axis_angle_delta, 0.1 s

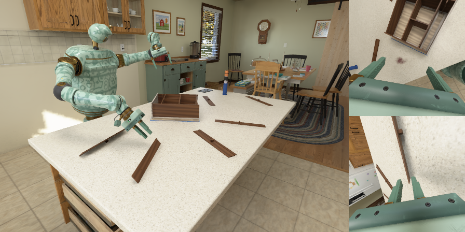R 743 -370 826, 69 16 -71, -69 -15 -71, 25. L 512 265 1085, 38 0 -93, -80 -50 -33, 110. Base. Camera 1214 -1100 1240, -38 86 -35, 91 41 0

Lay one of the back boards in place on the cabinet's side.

right position: 1.8 0.3 -2.1; rotation: -0.12 0.03 -0.99 0.4; gripper: 2.2
left position: 0.0 0.0 0.0
